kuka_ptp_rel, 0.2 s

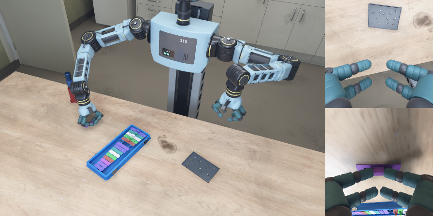R joints 50 65 -71 92 -93 59 44, 486 -297 3, 13 31 -94, -92 38 0, 13, tips 19 -15 108, 19 14 108, -19 9 105, -19 -9 105. L joints 79 87 -67 126 -83 101 -61, 363 340 231, 0 0 -100, -18 -98 0, 23, tips 19 20 109, 19 -20 109, -19 -20 109, -19 20 109. Torso joints 661. Base. Camera 1201 403 987, -68 -29 -67, -42 91 3

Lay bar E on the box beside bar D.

R: PTP_REL {A1 2.52, A2 0.60, A3 1.23, A4 2.22, A5 1.07, A6 4.30, A7 -0.74}
R: GRIP(0.0)
L: PTP_REL {A1 -0.01, A2 0.06, A3 -0.01, A4 0.02, A5 0.01, A6 -0.03, A7 -0.04}
